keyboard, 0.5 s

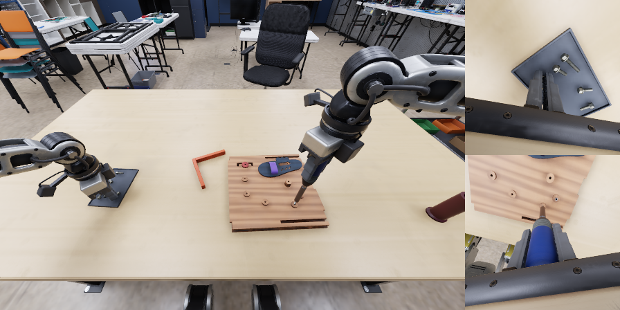R 185 300 233, -1 100 0, 86 1 50, 31. L -383 473 268, 1 100 0, -61 1 79, 4. Base. Head 0 47. Camera 1248, 0 73 68, 100 0 0

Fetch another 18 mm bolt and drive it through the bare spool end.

R> f3 s1 x10 L> x4
